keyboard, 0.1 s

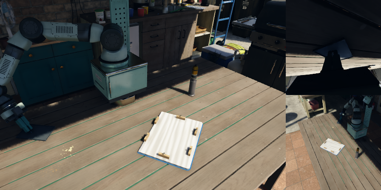R -552 675 725, 53 81 -26, 43 0 90, 6. Camera 697, 0 55 84, 100 -1 0

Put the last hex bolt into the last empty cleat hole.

> d4 r8 s2 x6
